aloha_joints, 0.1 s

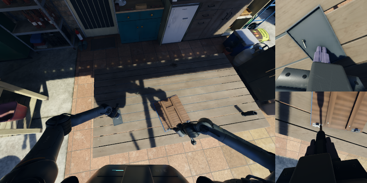R joints -2 70 -48 122 -55 -42 78, 199 -327 190, 0 0 -100, 62 -78 0, 29. L joints 37 33 -95 72 -40 -29 -88, 328 215 15, 0 0 -100, 44 90 0, 2. Torso joints 735. Base. Head 0 69. Camera 216 0 1002, 36 0 -93, 0 -100 0
[0.650, 0.572, -1.663, 1.261, -0.696, -0.510, -1.543, 0.02, -0.033, 1.222, -0.840, 2.133, -0.956, -0.738, 1.366, 0.31, 0.735, 0.000, 0.000, 0.000, 0.001, 1.200]

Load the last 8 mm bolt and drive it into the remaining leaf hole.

[0.649, 0.571, -1.664, 1.258, -0.694, -0.509, -1.544, 0.00, -0.032, 1.225, -0.839, 2.135, -0.959, -0.735, 1.368, 0.00, 0.735, 0.000, 0.000, 0.000, 0.002, 1.200]
